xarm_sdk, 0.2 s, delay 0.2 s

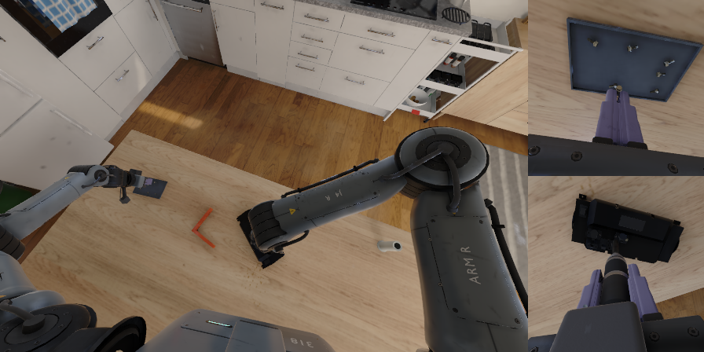R 249 6 215, 0 3 -100, 41 91 3, 30. L 414 624 53, 29 3 -96, 4 100 5, 2. Base. Head 10 68. Camera 216 10 866, 37 7 -93, 18 -98 0
right.set_servo_cartesian([248.7, 6.5, 214.7, 178.4, -0.4, 155.8])
right.set_gripper_position(274)
left.set_servo_cartesian([413.7, 624.4, 53.0, 177.3, 16.7, 176.8])
left.set_gripper_position(16)
base.move(0.0, 0.0, 0.0)
head.move(10.1, 67.9)

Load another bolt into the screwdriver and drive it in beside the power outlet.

right.set_servo_cartesian([248.4, 6.4, 215.7, 178.4, -0.4, 155.8])
right.set_gripper_position(10)
left.set_servo_cartesian([391.1, 554.5, 55.9, 172.3, 18.1, 146.4])
left.set_gripper_position(0)
base.move(0.1, -0.1, 0.0)
head.move(10.3, 67.9)
